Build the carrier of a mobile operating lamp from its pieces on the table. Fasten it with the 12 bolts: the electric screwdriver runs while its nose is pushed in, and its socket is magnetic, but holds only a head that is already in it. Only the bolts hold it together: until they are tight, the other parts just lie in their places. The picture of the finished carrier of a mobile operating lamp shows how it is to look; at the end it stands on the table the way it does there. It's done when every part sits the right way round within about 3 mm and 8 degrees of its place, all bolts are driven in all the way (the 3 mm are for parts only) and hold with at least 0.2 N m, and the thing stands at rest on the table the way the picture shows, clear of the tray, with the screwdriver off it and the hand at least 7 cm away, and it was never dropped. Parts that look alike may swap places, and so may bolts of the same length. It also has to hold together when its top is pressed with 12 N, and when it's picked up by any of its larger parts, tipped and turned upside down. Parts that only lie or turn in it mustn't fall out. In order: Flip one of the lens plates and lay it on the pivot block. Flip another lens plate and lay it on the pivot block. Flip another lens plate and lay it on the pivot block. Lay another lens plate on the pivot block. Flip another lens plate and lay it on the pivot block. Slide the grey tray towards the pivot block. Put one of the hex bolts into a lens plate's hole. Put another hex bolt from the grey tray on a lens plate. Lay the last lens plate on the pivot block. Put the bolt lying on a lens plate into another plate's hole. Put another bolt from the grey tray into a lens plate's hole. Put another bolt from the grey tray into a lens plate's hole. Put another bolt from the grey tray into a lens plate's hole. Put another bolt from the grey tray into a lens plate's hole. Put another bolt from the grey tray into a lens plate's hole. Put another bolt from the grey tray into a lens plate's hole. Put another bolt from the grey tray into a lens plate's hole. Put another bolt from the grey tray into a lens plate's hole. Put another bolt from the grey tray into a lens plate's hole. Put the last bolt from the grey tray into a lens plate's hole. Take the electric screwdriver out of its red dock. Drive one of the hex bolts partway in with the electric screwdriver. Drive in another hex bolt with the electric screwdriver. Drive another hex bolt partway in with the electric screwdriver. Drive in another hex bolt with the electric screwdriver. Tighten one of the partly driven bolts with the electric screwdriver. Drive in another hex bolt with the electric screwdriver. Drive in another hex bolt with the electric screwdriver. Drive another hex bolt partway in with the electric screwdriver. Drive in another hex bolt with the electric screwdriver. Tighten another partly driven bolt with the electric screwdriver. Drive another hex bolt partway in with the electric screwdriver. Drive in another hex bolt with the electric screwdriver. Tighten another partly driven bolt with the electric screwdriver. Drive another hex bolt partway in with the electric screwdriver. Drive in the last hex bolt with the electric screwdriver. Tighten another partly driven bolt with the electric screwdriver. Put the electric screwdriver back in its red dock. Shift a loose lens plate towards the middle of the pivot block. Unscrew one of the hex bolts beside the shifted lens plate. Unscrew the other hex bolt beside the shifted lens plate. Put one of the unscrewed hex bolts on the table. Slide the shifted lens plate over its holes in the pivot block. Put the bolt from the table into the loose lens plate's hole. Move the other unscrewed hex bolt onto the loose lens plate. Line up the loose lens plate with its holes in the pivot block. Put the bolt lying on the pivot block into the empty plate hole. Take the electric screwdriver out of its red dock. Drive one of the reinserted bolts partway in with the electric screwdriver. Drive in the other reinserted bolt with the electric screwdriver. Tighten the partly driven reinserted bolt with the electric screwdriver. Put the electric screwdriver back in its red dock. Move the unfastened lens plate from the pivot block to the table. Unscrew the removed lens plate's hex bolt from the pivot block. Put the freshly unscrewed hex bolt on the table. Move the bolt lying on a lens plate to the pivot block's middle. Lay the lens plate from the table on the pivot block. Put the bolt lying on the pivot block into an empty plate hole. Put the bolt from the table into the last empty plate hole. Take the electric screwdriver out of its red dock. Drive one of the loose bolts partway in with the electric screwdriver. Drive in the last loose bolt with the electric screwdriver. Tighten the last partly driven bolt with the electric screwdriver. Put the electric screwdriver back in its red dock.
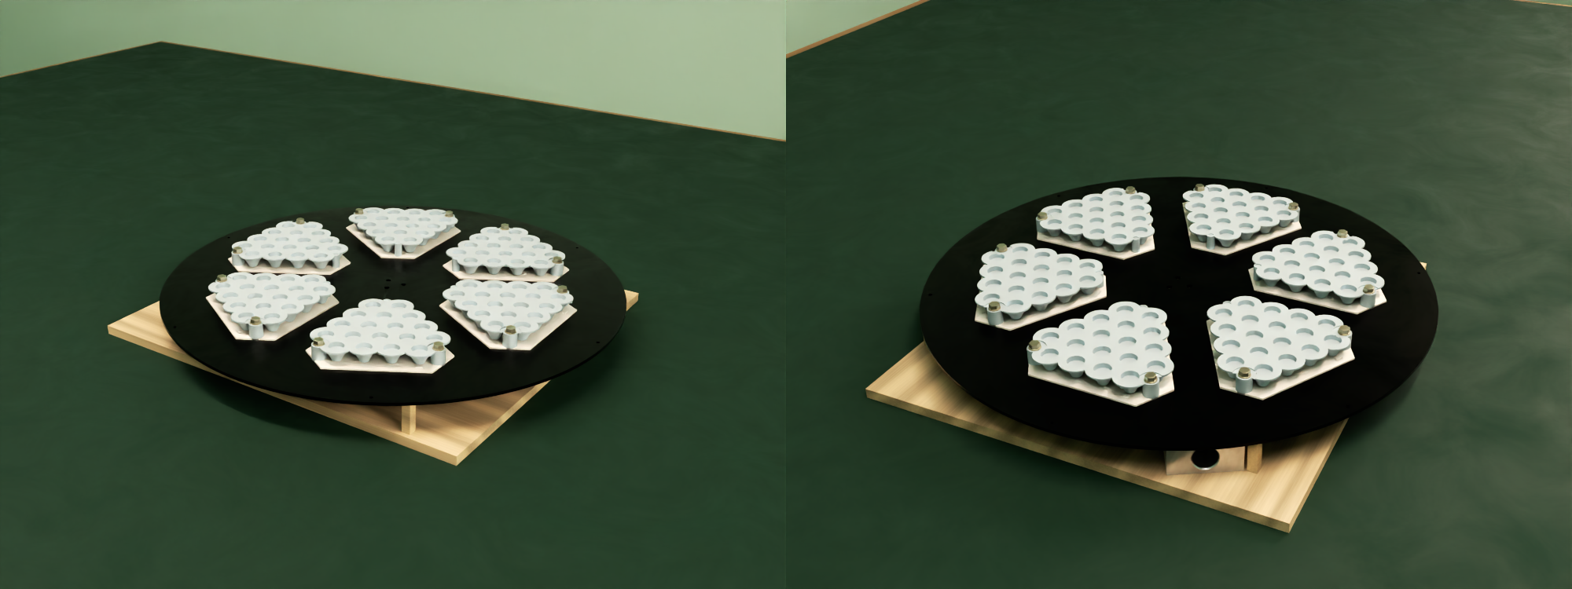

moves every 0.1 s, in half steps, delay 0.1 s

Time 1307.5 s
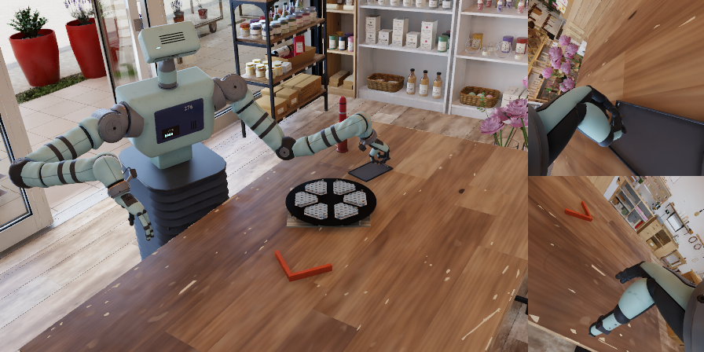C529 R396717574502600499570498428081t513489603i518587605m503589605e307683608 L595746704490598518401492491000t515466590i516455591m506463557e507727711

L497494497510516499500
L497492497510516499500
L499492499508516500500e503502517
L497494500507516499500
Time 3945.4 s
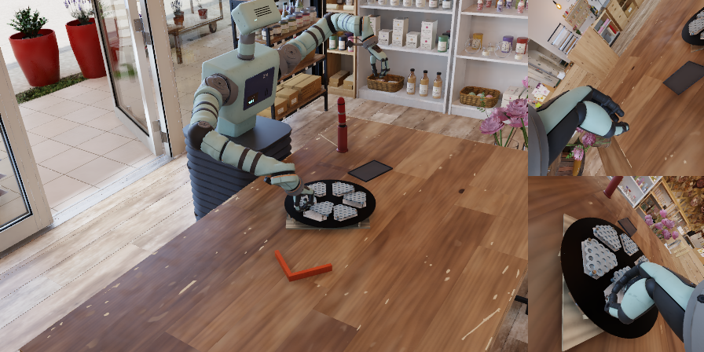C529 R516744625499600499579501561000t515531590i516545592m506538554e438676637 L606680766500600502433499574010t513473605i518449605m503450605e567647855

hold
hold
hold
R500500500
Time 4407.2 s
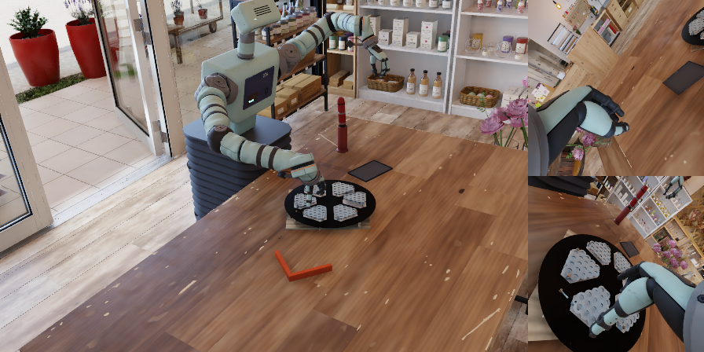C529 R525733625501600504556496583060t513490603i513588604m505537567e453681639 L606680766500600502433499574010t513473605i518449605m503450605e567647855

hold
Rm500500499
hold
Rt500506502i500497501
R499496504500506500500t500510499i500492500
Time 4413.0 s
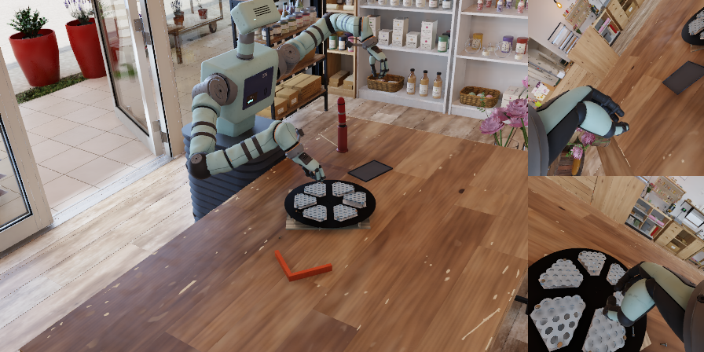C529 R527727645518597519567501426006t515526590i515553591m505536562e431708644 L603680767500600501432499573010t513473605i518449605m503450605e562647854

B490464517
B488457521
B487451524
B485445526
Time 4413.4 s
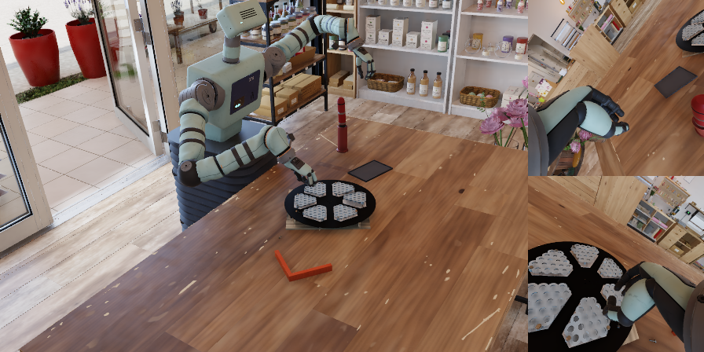C529 R519727637517596520572501431006t515526590i515553591m505536562e424708631 L587680763500600501427499569010t513473605i518449605m503450605e542647848

B484441528
B483437530
B483435531
B483435531
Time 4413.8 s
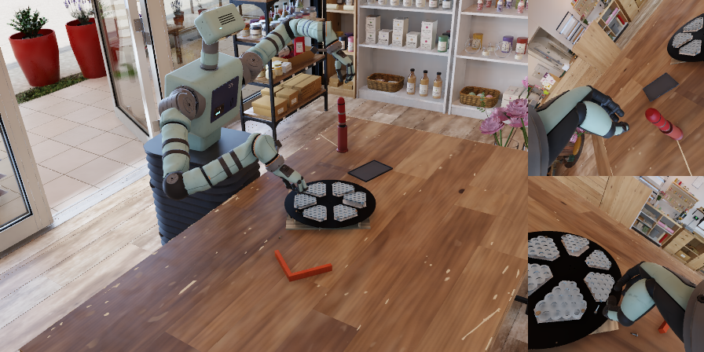C529 R509727625516596521578501437006t515526590i515553591m505536562e415708611 L564680757500600501421499562010t513473605i518449605m503450605e512647837

B483435531
B483437530
B484440528
B485444526
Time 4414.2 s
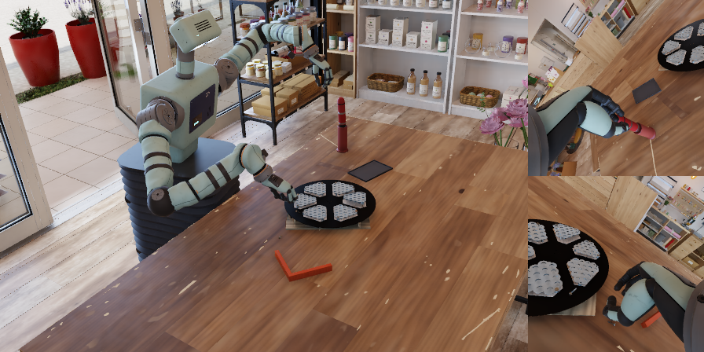C529 R500727612514596523583501445006t515526590i515553591m505536562e408708589 L543680748500600502416499554010t513473605i518449605m503450605e483647824

B486449524
B488456521
B490463518
B492471515
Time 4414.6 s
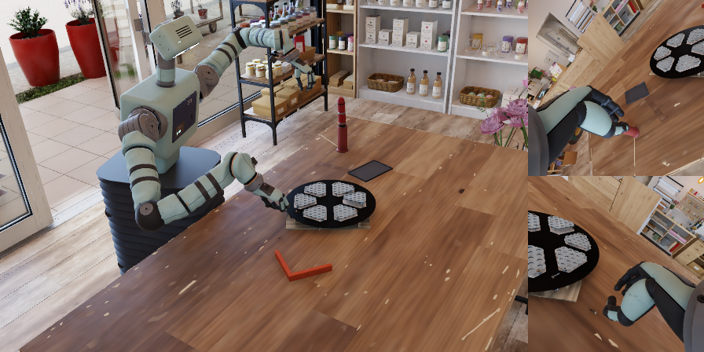C529 R494727602512596524587501451006t515526590i515553591m505536562e404708573 L527679740500600502412499548010t513473605i518449605m503450605e463647812

B494479510
B496487506
hold
hold
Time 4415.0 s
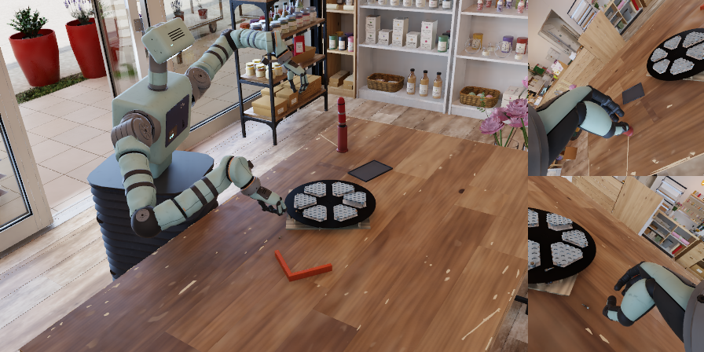C529 R492727599511596524588501453006t515526590i515553591m505536562e403708568 L523680738500600502411499546010t513473605i518449605m503450605e457647809

hold
hold
hold
hold
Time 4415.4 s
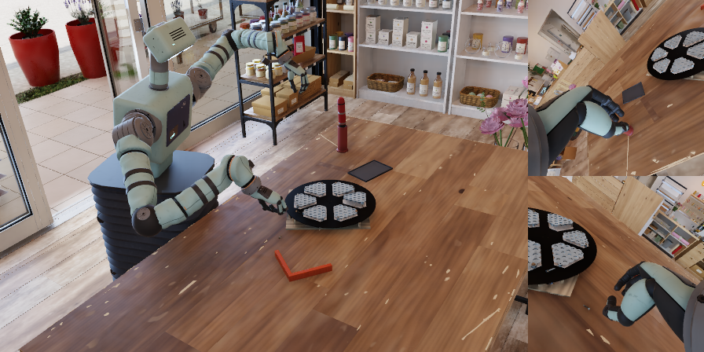C529 R492727600511596524588501453006t515526590i515553591m505536562e403708568 L523680739500600501411499546010t513473605i518449605m503450605e457647809

hold
hold
hold
hold
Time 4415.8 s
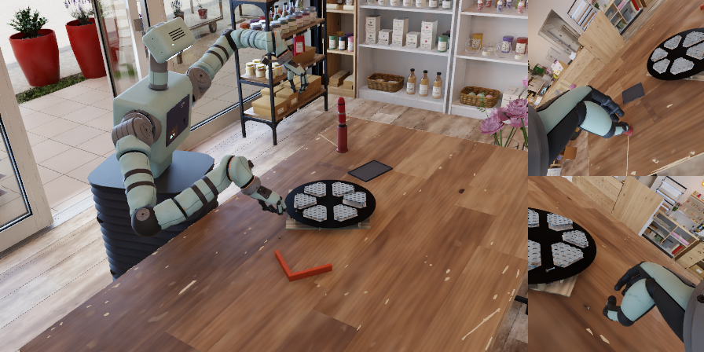C529 R492727600511596524588501453006t515526590i515553591m505536562e402708568 L523680739500600502411499546010t513473605i518449605m503450605e457647809

hold
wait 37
R499502501
R497510503
R499522504
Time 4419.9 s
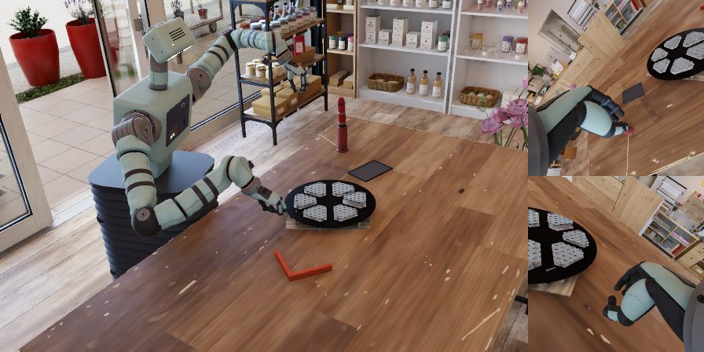C529 R492728600511596524588501453006t515526590i515553591m505536562e402709568 L523680739500600502411499546010t513473605i518449605m503450605e457647809

R500536506
R501546507
R503550509
R504548510
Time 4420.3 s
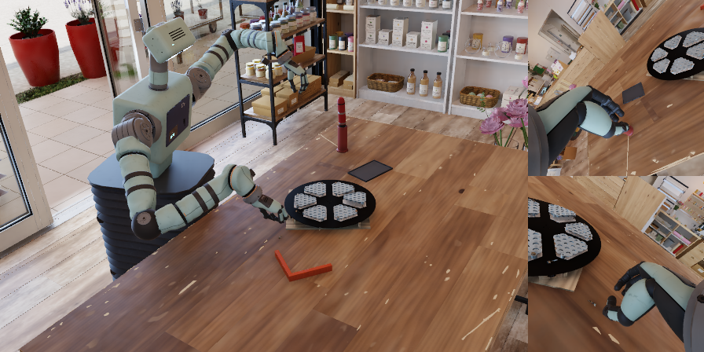C529 R493738601511596524588502453006t515526590i515553591m505536562e401714572 L523680739500600502411499546010t513473605i518449605m503450605e457647809

R503546509500500500500
R500538506
R499524501
R499510499
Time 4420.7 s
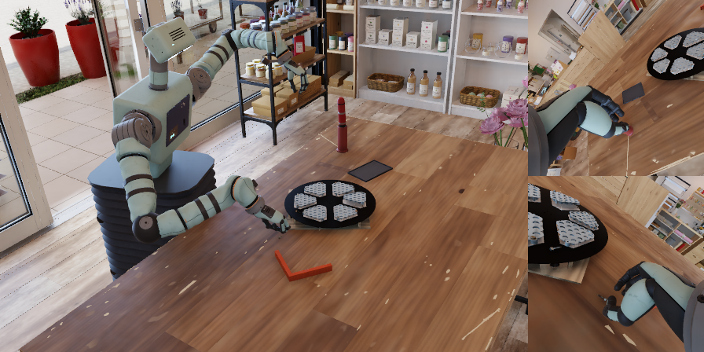C529 R494747603511596524588502453006t515526590i515553591m505536562e400718575 L523680739500600502411499546010t513473605i518449605m503450605e457647809

R497502500
hold
hold
hold
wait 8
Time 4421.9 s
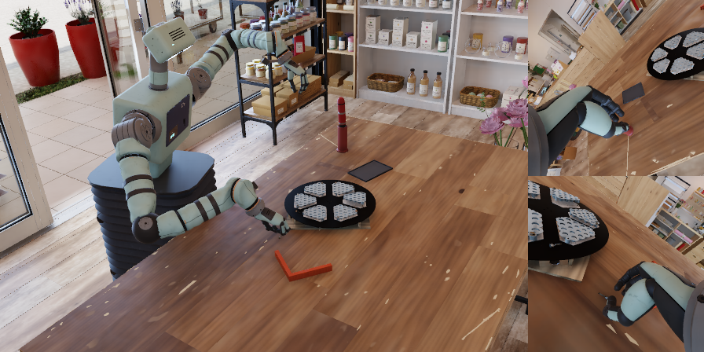C529 R494748603511596524588502453006t515526590i515553591m505536562e400718575 L523680739500600502411499546010t513473605i518449605m503450605e457647809

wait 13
R500498500
R500500500
R500502500500498500500
R501504501
R503506503500498500500
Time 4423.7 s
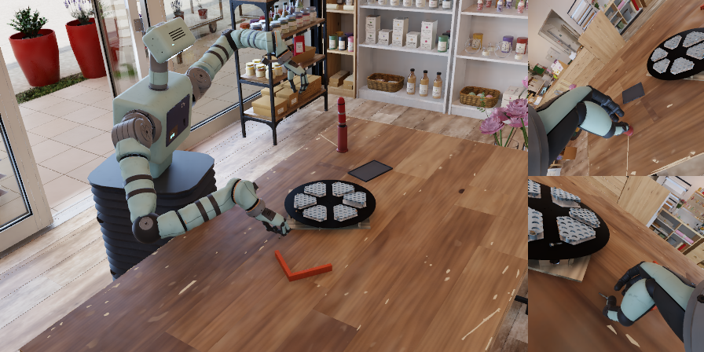C529 R494749603511596524588502453006t515526590i515553591m505536562e400718575 L523680739500600502411499546010t513473605i518449605m503450605e457647809

R501508504500496500500
R501508504
R501506504500498500500
R501506504500498500500
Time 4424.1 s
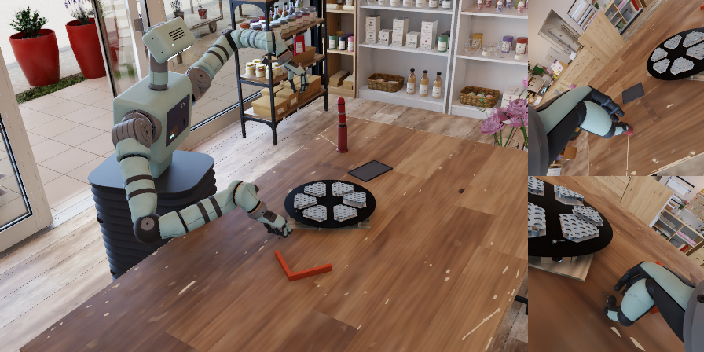C529 R495751604510596524589502455006t515526590i515553591m505536562e401719576 L523680739500600502411499546010t513473605i518449605m503450605e457647809

R500508503
R499508501
R497508500
R499508499
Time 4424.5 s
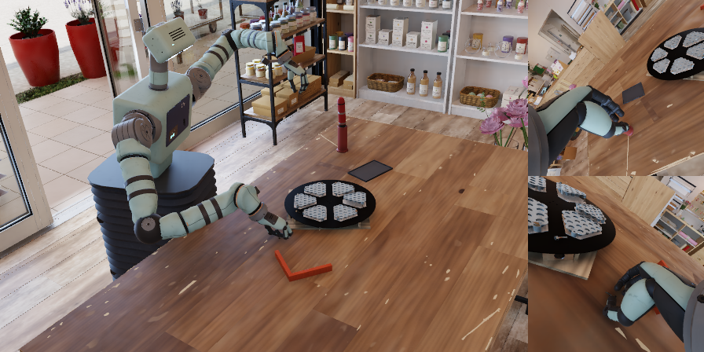C529 R495754604510596524590502456006t515526590i515553591m505536562e400720577 L523680739500600502411499546010t513473605i518449605m503450605e457647809

R500508500
R499506501
R497496500
hold
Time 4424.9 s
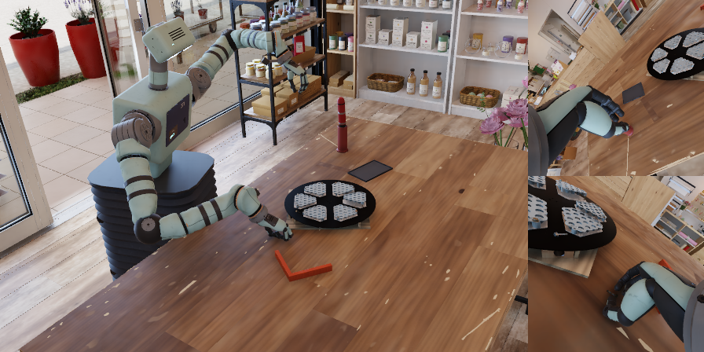C529 R495754604510596524590502456006t515526590i515553591m505536562e400720577 L523680739500600502411499546010t513473605i518449605m503450605e457647809

Ri500500501
hold
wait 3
R500502500
R500504500t500503500i500498500
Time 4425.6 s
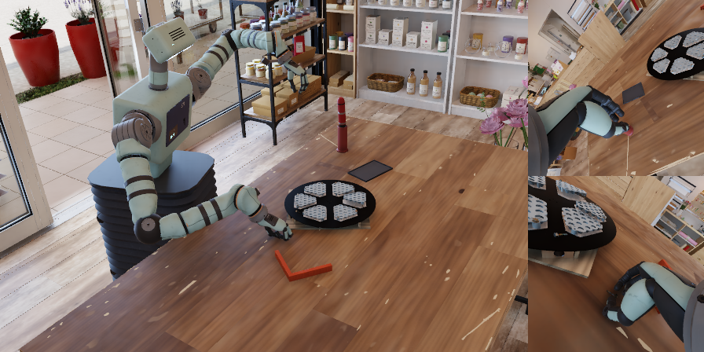C529 R495754604510596524590502456006t515526590i515553592m505536562e401720577 L523680739500600502411499546010t513473605i518449605m503450605e457647809

Rt500502499i500498499
Rt500504499i501496499m500500498
Rt500505498i501494498m500500497
hold
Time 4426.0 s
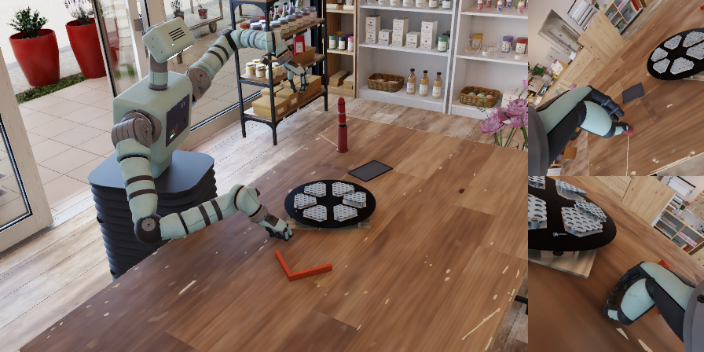C529 R496755604510596524590502456002t515529589i516550590m505537561e401721577 L523680739500600502411499546010t513473605i518449605m503450605e457647809

Rt500504499m500500497
Rt500503499i500498500m500500497
Ri500498500
R497498500t500503499i500497500m500500497
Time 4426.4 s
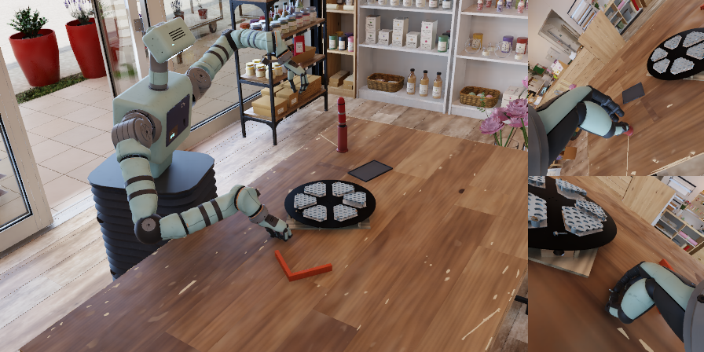C529 R496755604510596524590502456000t515533588i516546589m505537557e401721577 L523680739500600501411499546010t513473605i518449605m503450605e457647809

hold
Rt500501501i500499501m500500498
Ri500499500m500501499
Rt500502500i500498500
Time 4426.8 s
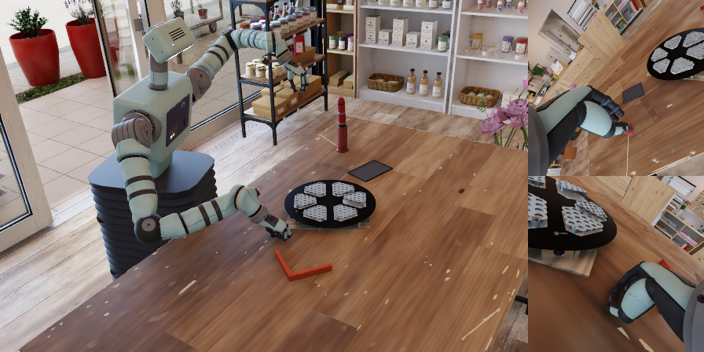C529 R495755604510596524590502456000t515533589i516545590m506537555e400721577 L523680739500600501411499546010t513473605i518449605m503450605e457647809

hold
Rm500500501
hold
hold
Rm500500501
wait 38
R497496500
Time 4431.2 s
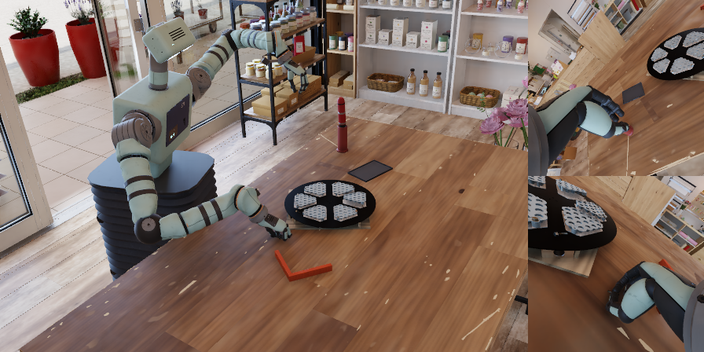C529 R495755604510596524590502456000t515533589i516545590m506537556e401721577 L523680739500600501411499546010t513473605i518449605m503450605e457647809

R499492499
R499486499497498500500t500501500m500500499
R499482499496496501500
R500484500491492503500
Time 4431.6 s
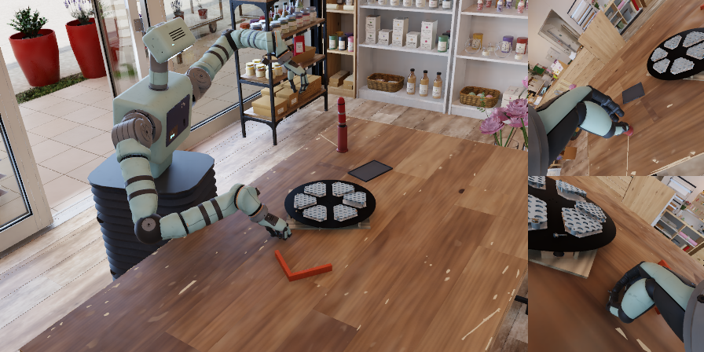C529 R495753604509597523590502457000t515533589i516545591m506537555e401719576 L523680739500600502411499546010t513473605i518449605m503450605e457647809

R503486503487490504500
R503488503487488504500m500500501
R503490503489488506500t500501500
R501490501487488507500
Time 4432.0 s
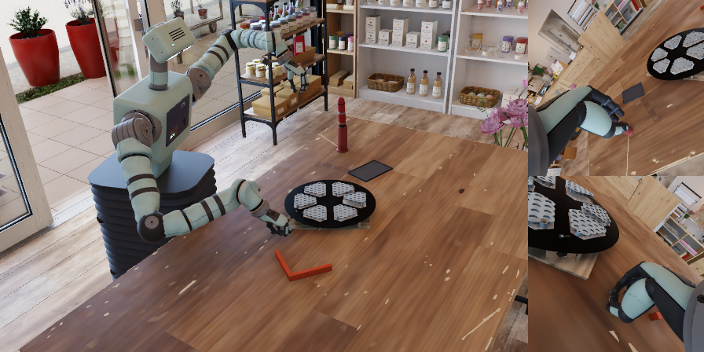C529 R496751604505599515593501464000t515533589i516545591m506537555e405717575 L523680739500600502411499546010t513473605i518449605m503450605e457647809

R501492501486488506500m500500501
R501490501486488506500
R500490503486488506500
R501490504487490504500
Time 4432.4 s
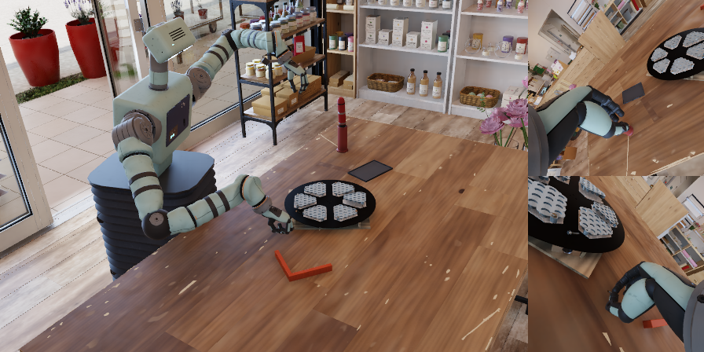C529 R496750604499600504596502472000t515533590i516545591m506537556e409715575 L523680739500600502411499546010t513473605i518449605m503450605e457647809

R503488503489490506500
R503488503487488507500m500500501
R501490504486488506500
R500490503487488504500
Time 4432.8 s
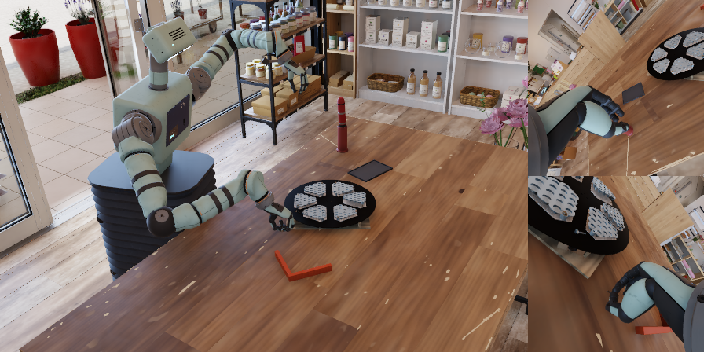C529 R497748604495600494598504481000t515533590i516545591m506537557e412713575 L523680739500600502411499546010t513473605i518449605m503450605e457647809

R501492501487488504500
R501492501487490504500
R501492501486490503500
R501490501486488503500
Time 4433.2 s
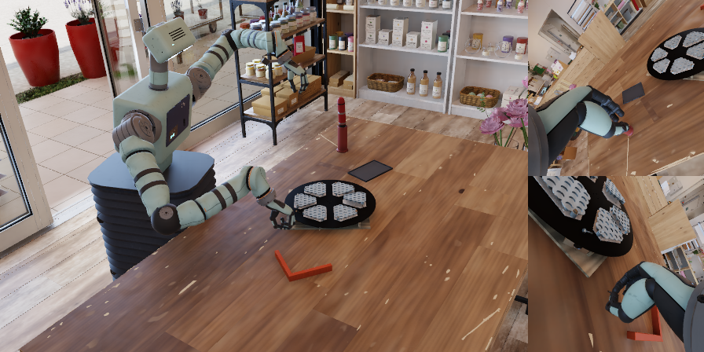C529 R497747604493598483599505488000t515533590i516545591m506537557e415712575 L523680739500600502411499546010t513473605i518449605m503450605e457647809

R501490501486488503500
R499492501484488501500
R499490501486488500500
R501490501486488500500
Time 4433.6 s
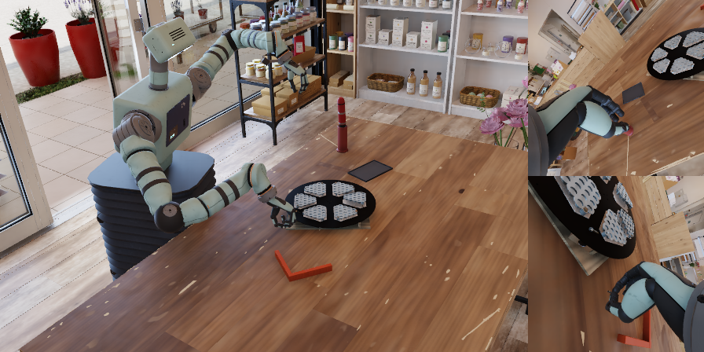C529 R498746604494595471600506497000t515533590i516545591m506537557e417710575 L523680739500600502411499546010t513473605i518449605m503450605e457647809

R501492501484490501500
R500492503484490501500
R500490503487488501500
R499490501487488501500
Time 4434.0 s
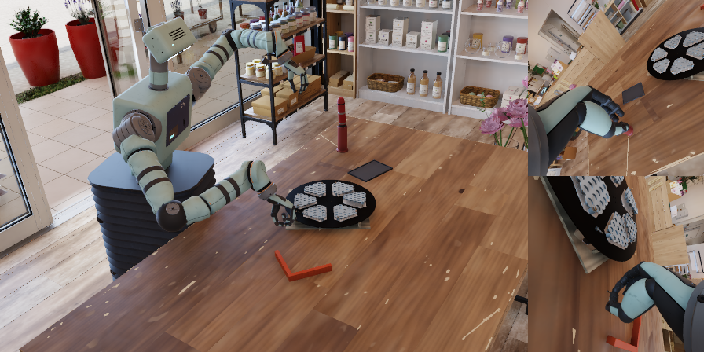C529 R498744605496591460600507505000t515533590i516545591m506537557e419709576 L523680739500600502411499546010t513473605i518449605m503450605e457647809

R500490500486488500500
R500490500484488501500
R499490501484488501500
R500490500486490500500
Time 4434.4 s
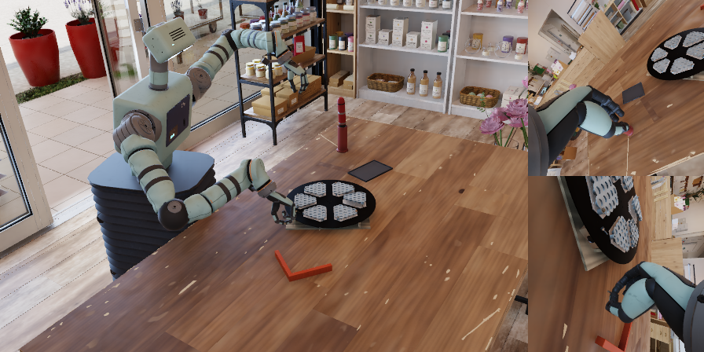C529 R499743604499586449599509514000t515533590i516545591m506537557e420708576 L523680739500600502411499546010t513473605i518449605m503450605e457647809

R500492500486490500500
R499492501486488500500
R499492501487488498500
R500492500486488497500
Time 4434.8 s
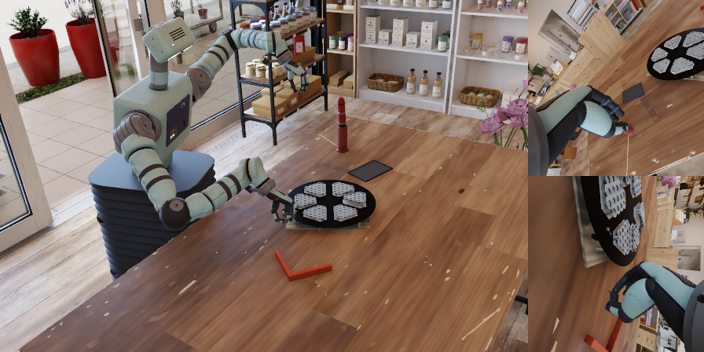C529 R499741604505580440597510521000t515533590i516545591m506537557e421707576 L523680739500600501411499546010t513473605i518449605m503450605e457647809

R500492500486488497500
R499492501486490497500
R499492501486490497500
R500490500487488496500
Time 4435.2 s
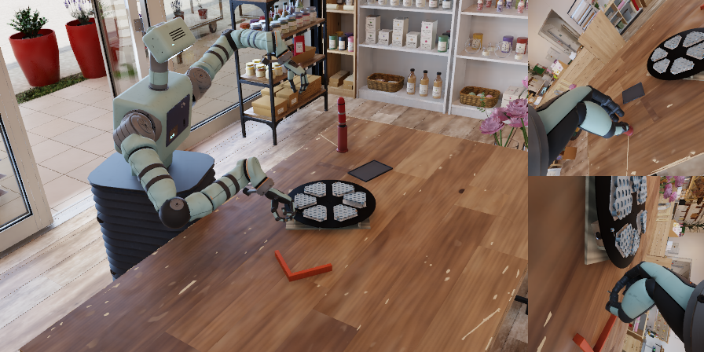C529 R500740604512573433595511528000t515534590i516545591m506537557e421707575 L523680739500600502411499546010t513473605i518449605m503450605e457647809

R500492500487488496500
R499492501486488497500
R499492501486488497500
R499492499486490497500
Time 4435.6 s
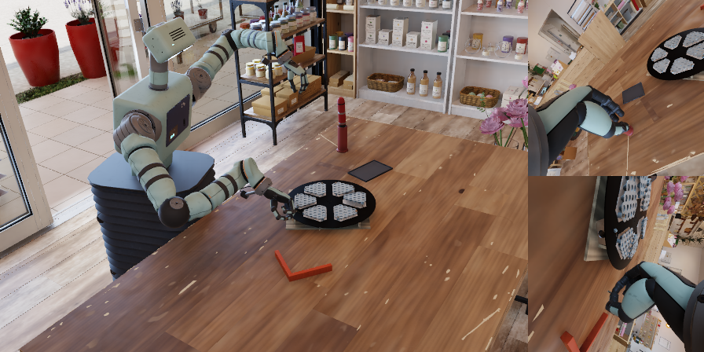C529 R500739604520565427593512536000t515534590i516545591m506537557e421705574 L523680739500600502411499546010t513473605i518449605m503450605e457647809

R499492499484490496500
R499492501484488496500
R501492501486488497500
R503492503489488497500
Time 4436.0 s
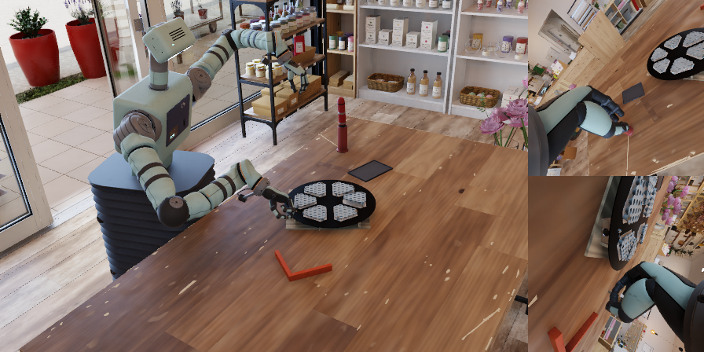C529 R501737604529555422590513542000t515534590i516545591m506537557e420704573 L523680739500600501411499546010t513473605i518449605m503450605e457647809

R506490503490488496500
R514486503492486497500
R524484507496484499500
R530486510500482500500e517472495
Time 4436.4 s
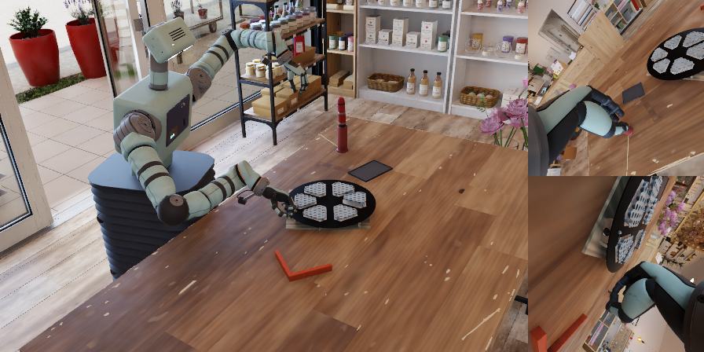C529 R504735605538549422585515550000t515534590i516545591m506537557e422701572 L523680739500600502411499546010t513473605i518449605m503450605e457647809

R531486512500480500500
R532486513500482500500
R534488512503482500500
R535492510503480500500
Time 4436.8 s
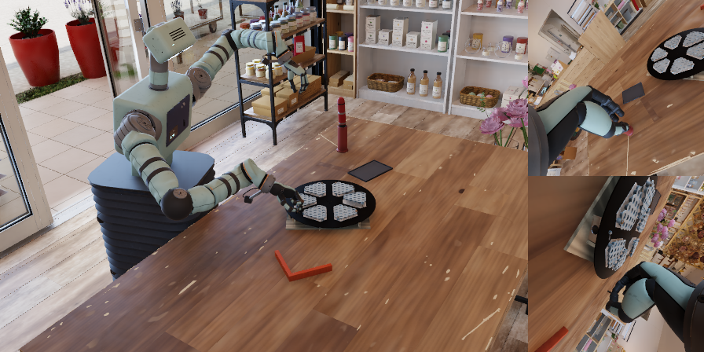C529 R512733608548549427577515562000t515534590i516545591m506537557e425696572 L523680739500600502411499546010t513473605i518449605m503450605e457647809

R534494509500480500500
R532496510500482500500
R534496515501482499500
R537496515501482499500
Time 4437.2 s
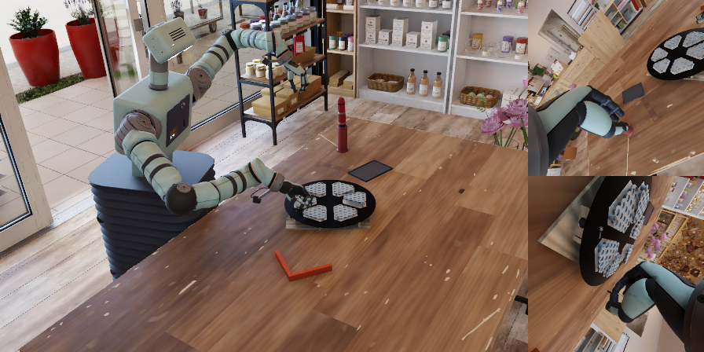C529 R520733610558549435568515572000t515534590i516544591m506537557e429693573 L523680739500600502411499546010t513473605i518449605m503450605e457647809

R537496512500480500500
R535498510500482500500
R531502509500484500500
R521514507500486500500
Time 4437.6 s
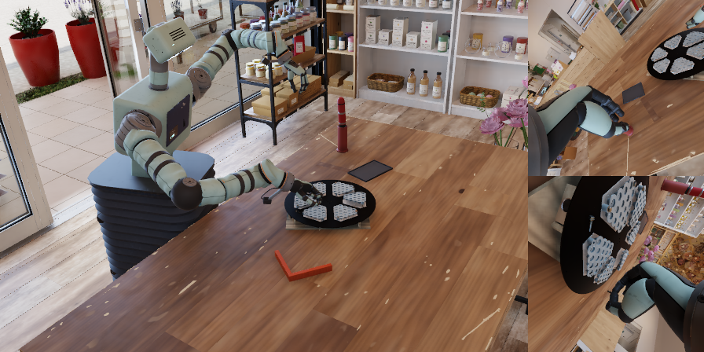C529 R529733613566549444557515581000t515534590i516544590m506537557e433691575 L523680739500600502411499546010t513473605i518449605m503450605e457647809

R511526503501492499500
R503530500
R497530500500498500500
R496524499
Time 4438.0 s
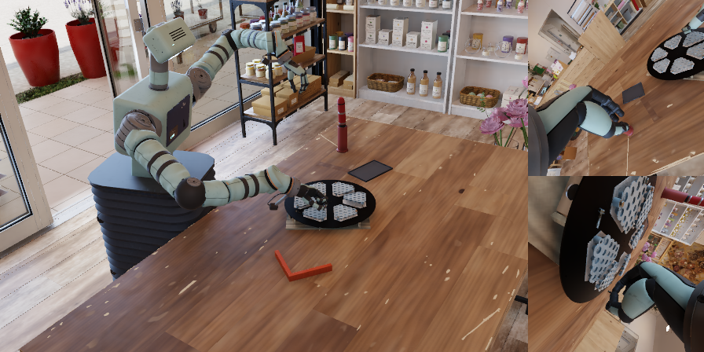C529 R532739614569549447553515584000t515534590i516544590m506537557e434694577 L523680739500600502411499546010t513473605i518449605m503450605e457647809

R494514497
hold
R497498500i500499500
hold
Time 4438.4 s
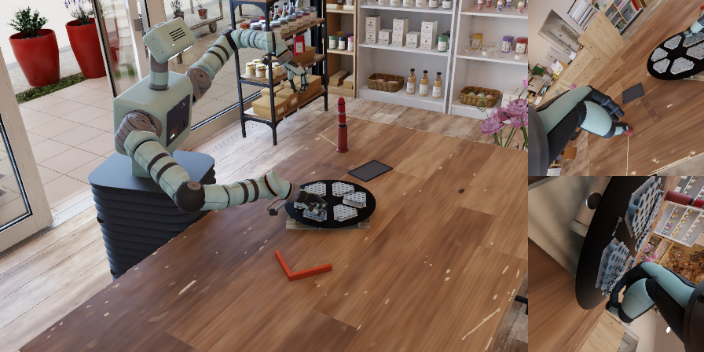C529 R531742613570549448552515584000t515534590i516544590m506537557e433696577 L523680739500600501411499546010t513473605i518449605m503450605e457647809

hold
hold
Rt500501500
hold
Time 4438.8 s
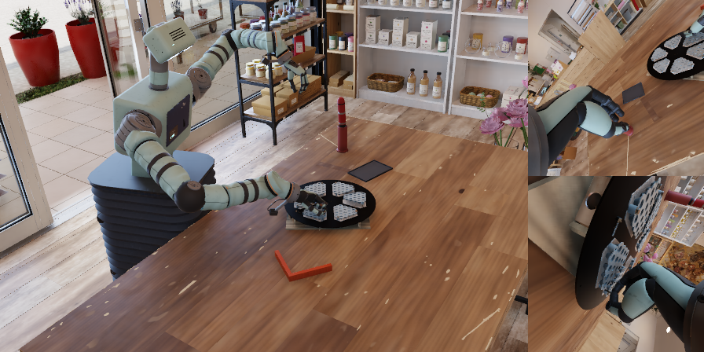C529 R532742614570549448552515584000t515534590i516544591m506537557e433696577 L523680739500600501411499546010t513473605i518449605m503450605e457647809

hold
hold
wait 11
R497498500501502499500i500498499
R496498499504502499500
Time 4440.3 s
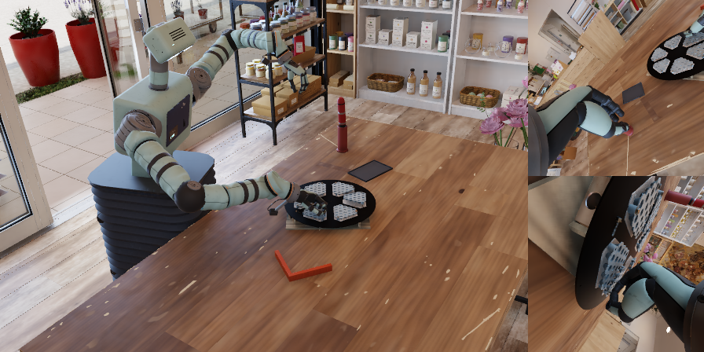C529 R531742614569549447553515584000t515534590i516544591m506537557e433696578 L523680739500600501411499546010t513473605i518449605m503450605e457647809

R494498500507504499500
R496502501509506497500
R496502501510506496500
R496502501507504496500
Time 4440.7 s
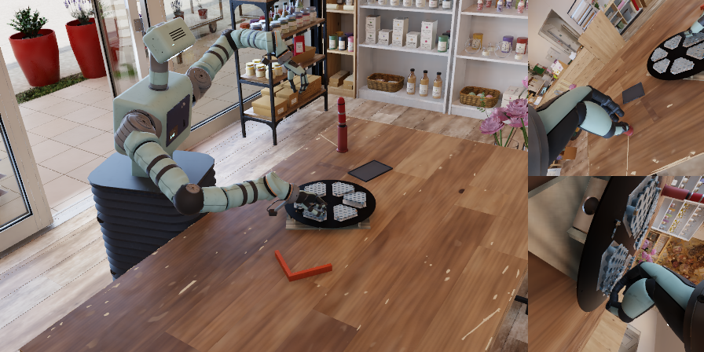C529 R531743614568551448556508582000t515534590i516544591m506537557e432699578 L523680739500600501411499546010t513473605i518449605m503450605e457647809

R494500500506502497500
hold
hold
hold
